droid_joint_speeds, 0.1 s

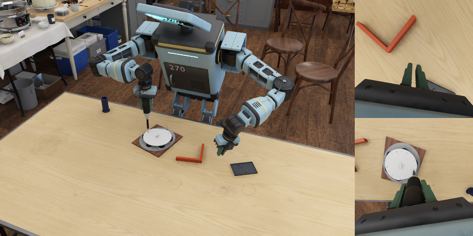R joints 104 33 -79 119 -95 100 -110, 405 -108 192, 0 0 -100, 26 -97 0, 38. L joints 94 63 -89 100 -87 70 -105, 460 317 58, -7 -26 -96, -65 74 -15, 10. Torso joints 429. Base. Camera 1605 540 1090, -76 -30 -58, -37 93 0

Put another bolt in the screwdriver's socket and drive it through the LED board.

[0.00, 0.00, 0.00, 0.00, 0.00, 0.00, 0.00, 0.82, 0.02, 0.20, -0.06, -0.04, -0.54, 0.07, -0.47, 0.91, 0.000, 0.000, 0.000, 0.00]
